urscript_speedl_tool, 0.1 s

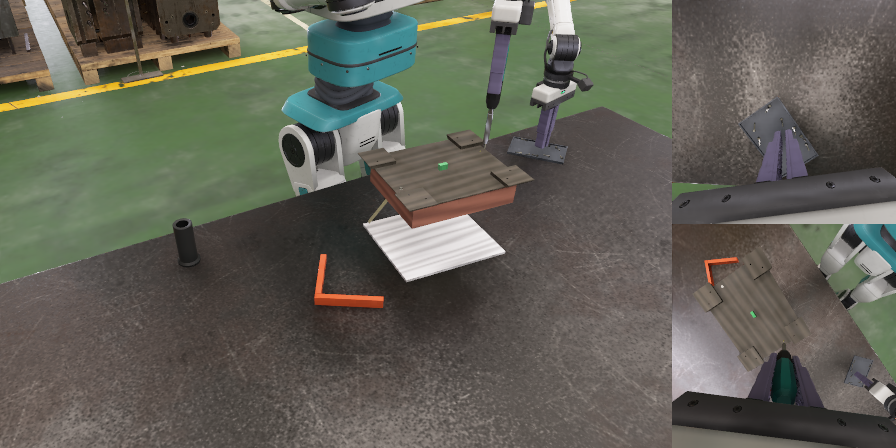R 312 466 1098, 0 100 0, 30 0 95, 27. L 552 763 1407, 0 100 1, -77 0 -64, 7. Base. Camera 802, 0 59 81, 100 0 0

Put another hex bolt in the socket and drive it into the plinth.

speedl(in_tool([-0.001, 0.000, 0.016, 0.00, 0.00, 0.00]), a=5) # right
rq_move(255) # right
speedl(in_tool([0.000, 0.000, 0.000, 0.00, 0.00, 0.00]), a=5) # left
rq_move(238) # left
set_base([0.000, 0.000, 0.00])
